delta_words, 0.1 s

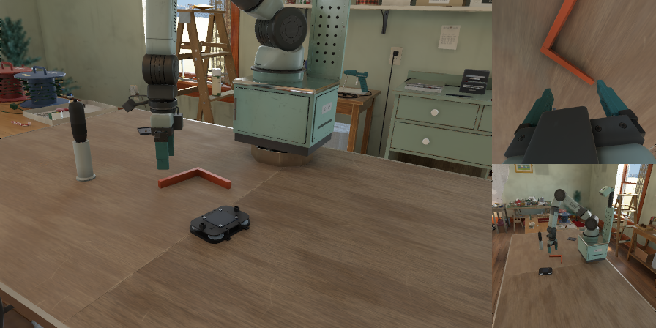R -197 347 906, 0 100 0, 5 0 -100, 86. Camera 414, 1 37 93, 100 -3 0

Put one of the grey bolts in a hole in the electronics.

R left 29 down 1 away 45 cw 10
